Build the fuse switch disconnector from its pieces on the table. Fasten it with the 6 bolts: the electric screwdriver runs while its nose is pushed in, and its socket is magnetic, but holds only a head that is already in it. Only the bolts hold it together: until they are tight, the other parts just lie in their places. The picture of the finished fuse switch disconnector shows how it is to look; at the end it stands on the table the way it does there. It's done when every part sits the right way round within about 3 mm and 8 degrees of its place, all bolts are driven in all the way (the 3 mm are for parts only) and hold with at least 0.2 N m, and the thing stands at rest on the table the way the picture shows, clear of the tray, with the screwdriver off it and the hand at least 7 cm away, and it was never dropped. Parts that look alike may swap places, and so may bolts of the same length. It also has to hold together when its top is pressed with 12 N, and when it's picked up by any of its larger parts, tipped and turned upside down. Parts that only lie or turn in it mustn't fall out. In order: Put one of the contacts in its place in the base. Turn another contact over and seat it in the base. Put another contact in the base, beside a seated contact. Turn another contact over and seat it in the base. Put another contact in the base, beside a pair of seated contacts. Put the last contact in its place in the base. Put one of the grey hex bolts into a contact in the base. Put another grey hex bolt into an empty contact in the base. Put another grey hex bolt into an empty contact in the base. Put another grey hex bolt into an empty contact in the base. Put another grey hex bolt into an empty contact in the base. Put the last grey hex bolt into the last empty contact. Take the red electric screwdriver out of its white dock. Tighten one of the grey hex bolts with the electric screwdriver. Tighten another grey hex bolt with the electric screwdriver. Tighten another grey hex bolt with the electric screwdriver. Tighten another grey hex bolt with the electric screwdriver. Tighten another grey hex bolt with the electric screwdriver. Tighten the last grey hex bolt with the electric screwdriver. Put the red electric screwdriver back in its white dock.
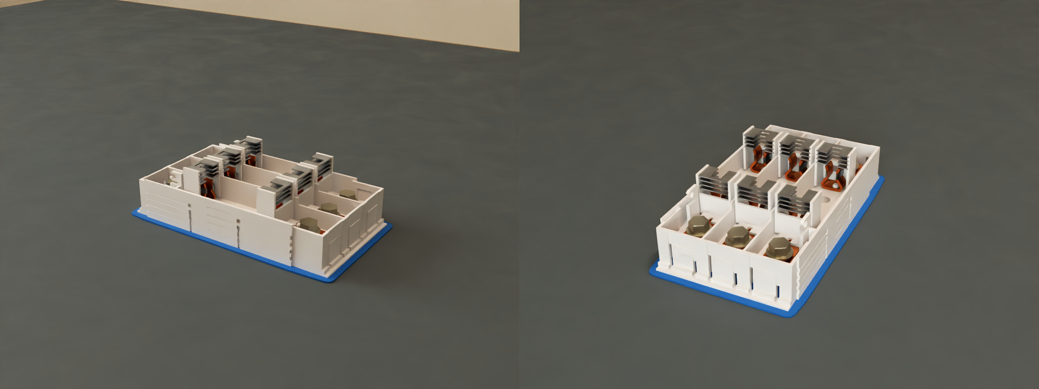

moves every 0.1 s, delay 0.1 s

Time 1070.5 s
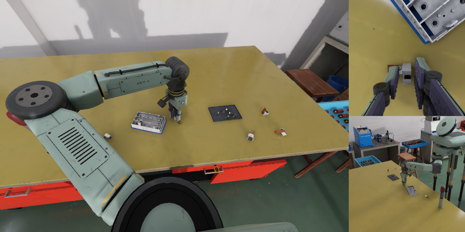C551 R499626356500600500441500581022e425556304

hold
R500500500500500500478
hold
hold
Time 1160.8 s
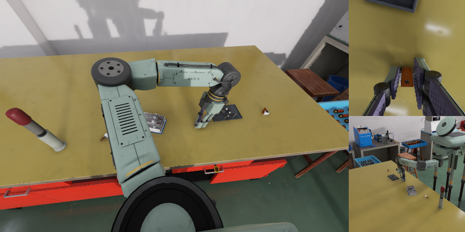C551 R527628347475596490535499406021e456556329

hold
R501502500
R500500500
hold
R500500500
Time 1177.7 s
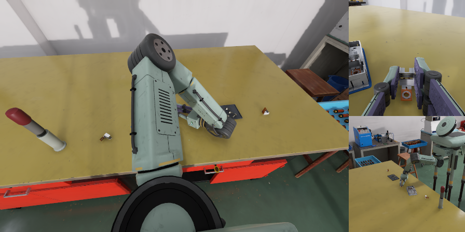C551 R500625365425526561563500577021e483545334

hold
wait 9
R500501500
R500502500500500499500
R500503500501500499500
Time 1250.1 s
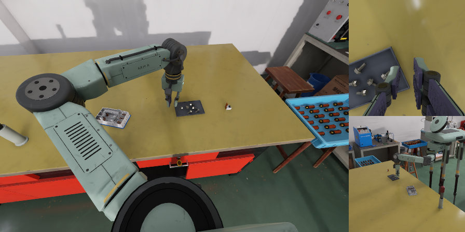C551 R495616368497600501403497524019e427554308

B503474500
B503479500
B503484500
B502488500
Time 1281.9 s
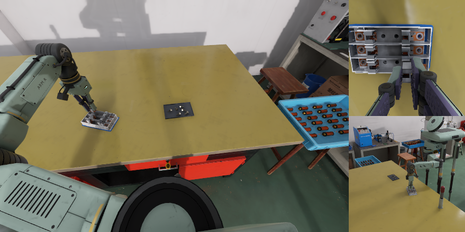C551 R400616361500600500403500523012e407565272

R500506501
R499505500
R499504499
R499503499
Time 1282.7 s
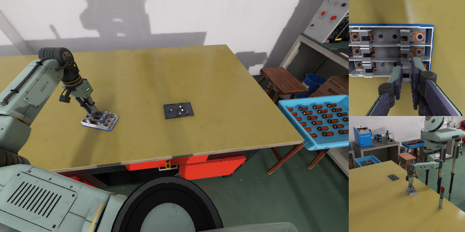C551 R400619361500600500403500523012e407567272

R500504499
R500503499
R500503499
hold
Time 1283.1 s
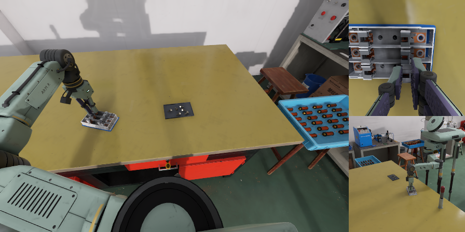C551 R400620361500600500403500523012e407568271

R501502500
hold
R501501500e500497500
R500501500
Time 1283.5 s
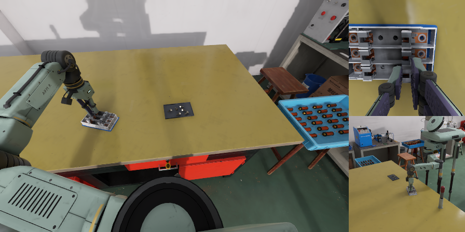C551 R401621361500600500403500523012e407568271

R500502500
R500503500
R500503500
R500503500
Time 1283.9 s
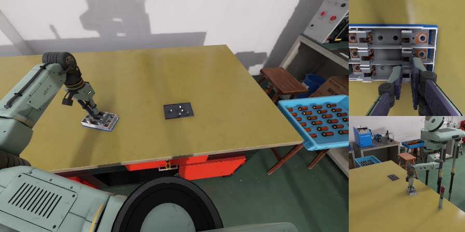C551 R401622361500600500403500523012e407568271

R500500500
hold
hold
hold
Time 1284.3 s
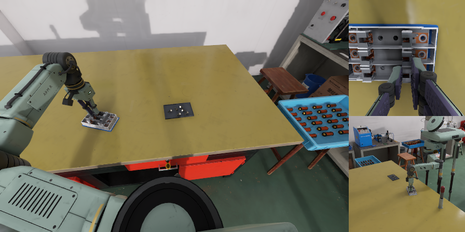C551 R401622361500600500403500523012e407568271

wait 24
R500501500
hold
hold
hold
hold
R500501499
hold
R500502500
R500502500
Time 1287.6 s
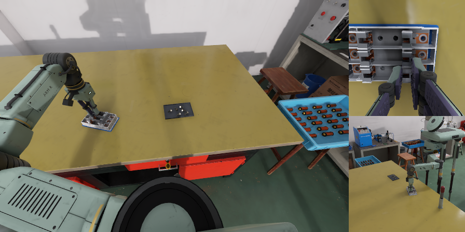C551 R401622361500600501403500523012e407569271

R500502500
hold
R500500500
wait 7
R500500500500500500515
R500500500500500500507
hold
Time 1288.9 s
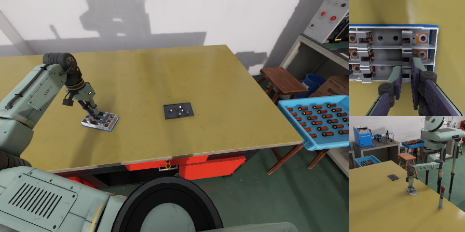C551 R401622361500600500403500523019e407568271

hold
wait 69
R500497499
R501492499
R502486500500499501500
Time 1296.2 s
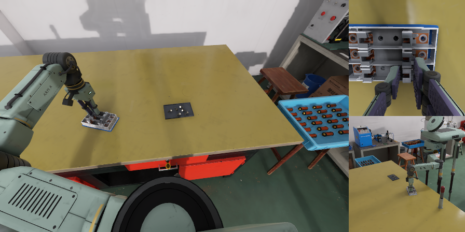C551 R401621361500600501403500523019e407568271

R505482501
R514482502500497500500
R524486503500495499500
R535491504500492500500e502492505
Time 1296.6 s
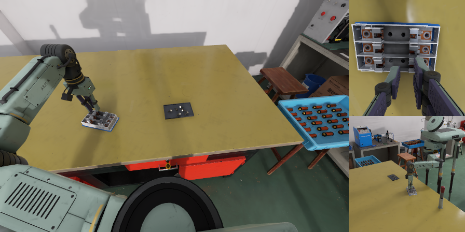C551 R407614362500600501402500519019e407565272

R543497505500491500500
R549500506500490500500
R553502506499490499500e504497513
R554501505499489499500
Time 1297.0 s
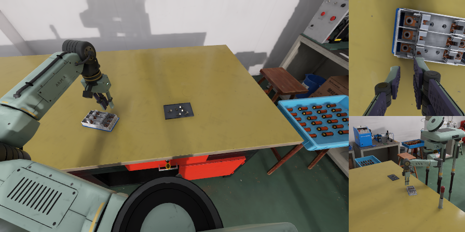C551 R423614363499600501400499507019e408564274

R554500504500489500500
R555501504500489500500e507496519
R555502505500489499500
R555502505500489499500e511495523
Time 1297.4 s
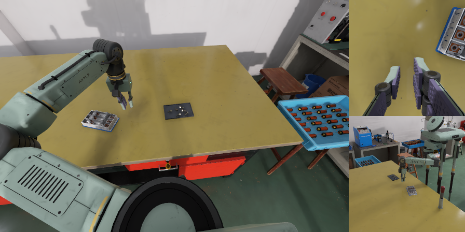C551 R445615365499600500400499492019e410563281

R553503505500489499500
R554502504500489500500
R553501504500490500500e515494528
R553501504500490500500
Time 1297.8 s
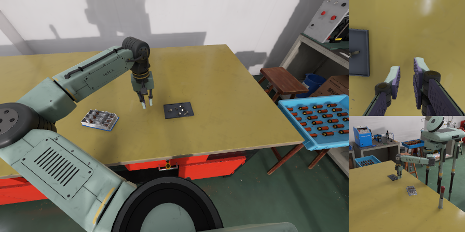C551 R470615367499600500403499475019e417559294

R553502504500489499500
R551504504500489499500e520497528
R546505504500490499500
R539505504501492500500
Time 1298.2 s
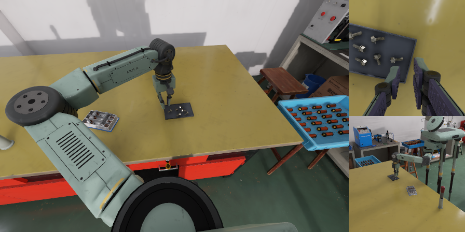C551 R489617368500600500408500462019e424559303

R529507503500494500500
R519507502500496499500
R510506502
hold
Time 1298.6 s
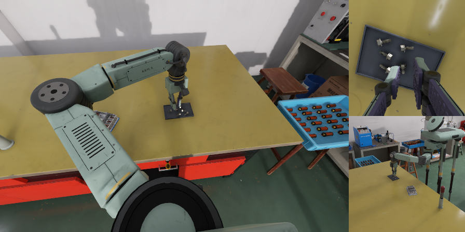C551 R500619369500600500411500455019e430559311

hold
hold
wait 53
R501501498
R504506494500499500500e500498499
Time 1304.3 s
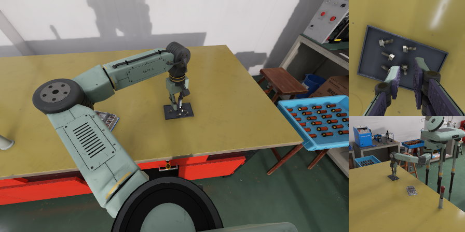C551 R500620369500600500411500455019e430560311

R506512489500498500500
R508515487500498501500
R509516487500498500500
R506515492
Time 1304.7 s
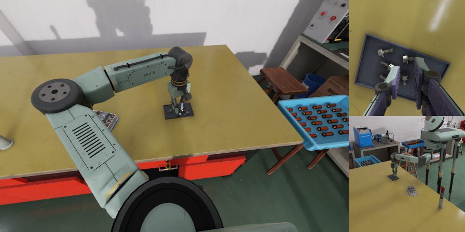C551 R503624365500600500412500453019e430561311

R502513497500499500500
R499509501
R498505504
R496503507
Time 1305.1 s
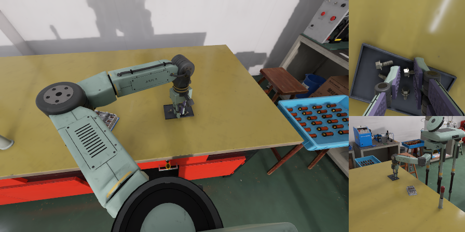C551 R504629364500600500412500452019e430563312

R495501508
R495501510
R495501510
R496501509
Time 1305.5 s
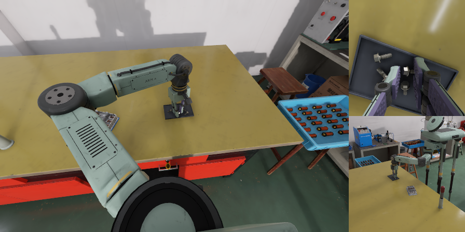C551 R502629367500600500412500452019e430564312

R496500507
R498500504
hold
hold
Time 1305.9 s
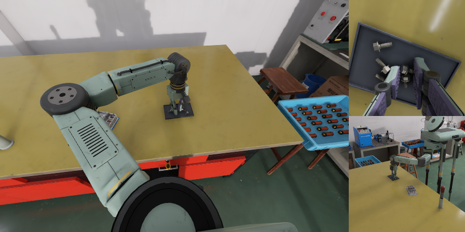C551 R501629369500600500412500452019e431564313

hold
hold
hold
hold
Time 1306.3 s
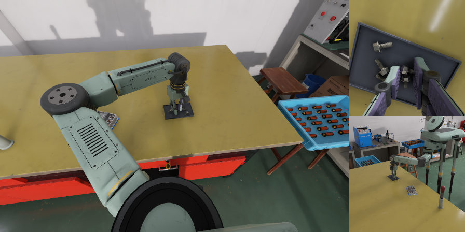C551 R501629369500600500412500452019e431564313

hold
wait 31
R499499501500499500500e500496499
R499499502
R499500501500499500500
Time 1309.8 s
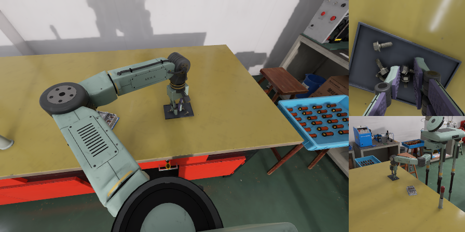C551 R501629370500600500413500451019e431563313

R500500500
R500500500500500500490
hold
hold
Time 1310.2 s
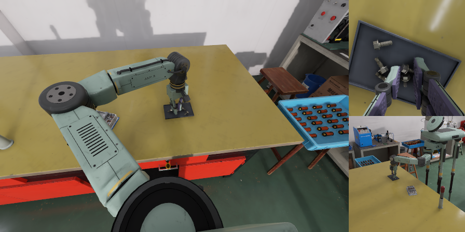C551 R500629370500600500413500451018e431563313

hold
hold
hold
hold
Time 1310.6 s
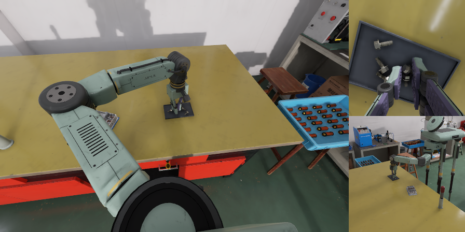C551 R501628370500600500413500451014e431563313

R500502500500500500494
hold
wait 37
R500501500
R500498500500499499500
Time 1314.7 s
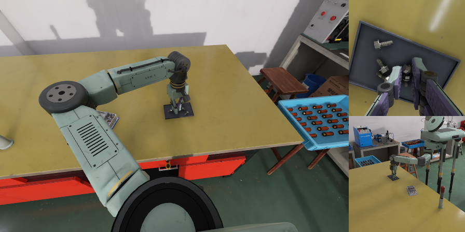C551 R501628370500600500413500451014e431563313

R500492500
R500485500
R498481501499499499500
R494480501496497498500
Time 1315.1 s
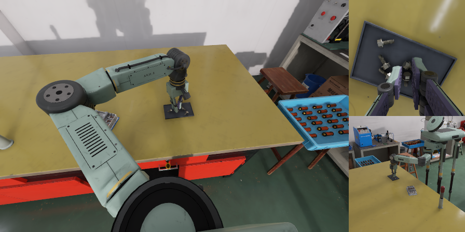C551 R500623370501600500414501450014e430561312

R490484502492494495500
R485490503488490492500e497504498
R481496504486487490500
R477500504485486488500
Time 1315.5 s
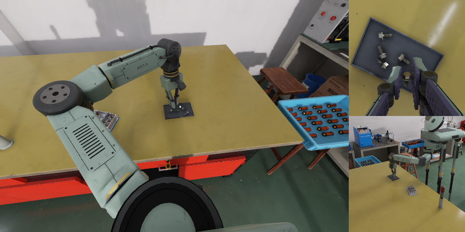C551 R495618371512598486421501439014e429562311

R475501504484485486500
R475502504485485485500
R476502504486485485500
R476502503487485484500
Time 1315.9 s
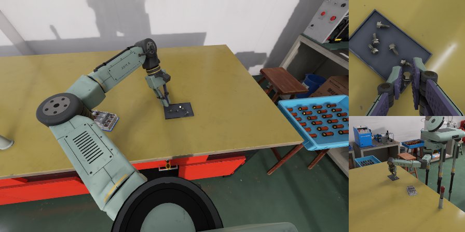C551 R486619373533590472434501425014e427569309

R476501503488485483500e492520491
R476502503489485482500
R476502502490485482500
R475502502490485481500
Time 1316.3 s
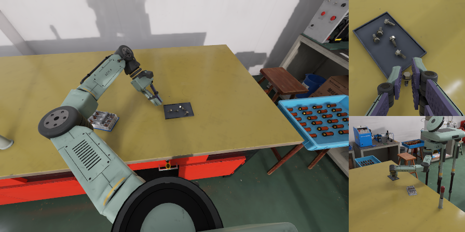C551 R476619374560573468451501413014e423578306

R476502502491486481500
R477503502493486481500
R479504501494486481500
R481506501495487483500
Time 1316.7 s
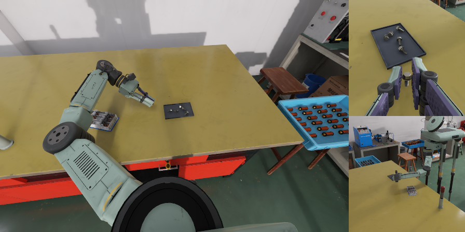C551 R465620375585547476473500404014e421592299

R484509501496489485500e498520488
R488511501498492490500
R492511501499495494500
R497509500
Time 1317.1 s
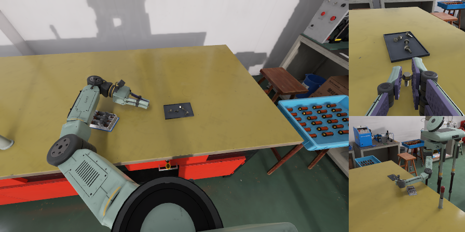C551 R459625375594532486485500401014e420599296

R500506500
R501504500500500500500
hold
hold
